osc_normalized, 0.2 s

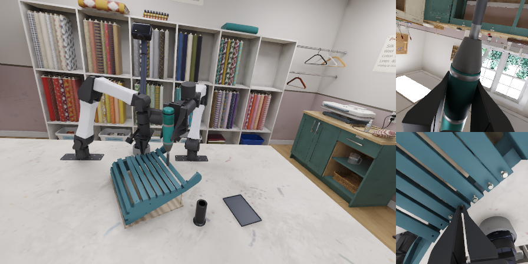R 186 30 106, -9 6 -99, -21 -98 -4, 5. L 423 143 300, 85 -48 -21, 49 87 -3, 37. Camera 990 135 556, -91 18 -37, 15 98 11

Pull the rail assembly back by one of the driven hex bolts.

[0.000, 0.000, 0.000, 0.000, 0.000, 0.000, 1.00, 0.000, 0.000, 0.000, 0.000, 0.000, 0.000, 0.27]
